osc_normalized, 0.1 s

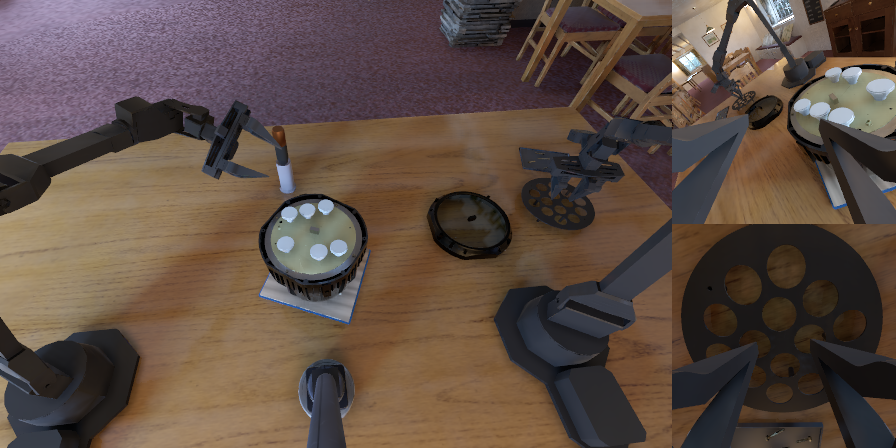R 384 -653 50, 0 0 -100, 26 97 0, 43. L 376 73 247, -39 -87 -29, -72 49 -49, 58. Head -6 54. Camera -87 -8 659, 59 -6 -81, -10 -99 0

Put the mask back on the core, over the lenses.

[0.000, 0.000, 0.000, 0.000, 0.000, 0.000, -0.31, 0.136, 0.038, -0.039, -0.031, 0.128, 0.142, -0.76, 0.000, 0.000]
